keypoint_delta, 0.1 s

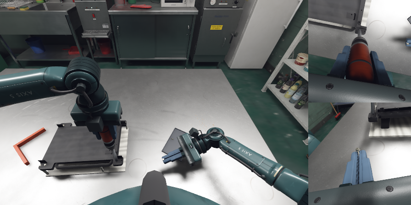R 45 550 256, -91 30 -28, -31 -7 95, 2. L -142 377 252, 0 100 0, 100 0 3, 34. Base. Head 0 44. Camera 1382, 0 69 72, 100 0 0

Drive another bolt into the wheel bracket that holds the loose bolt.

R499504491496490503496492512 L500501500490500500510500500 B500500500
